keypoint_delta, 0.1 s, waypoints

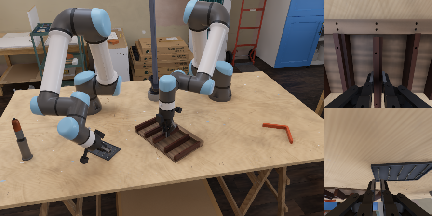R -246 801 919, 34 80 49, -82 0 57, 11. L 30 801 1057, 0 100 0, 66 0 -75, 15. Camera 1615, 1 53 85, 100 -1 0

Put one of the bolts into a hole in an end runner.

R500510500504500497496500503 L500504501490500509510500487
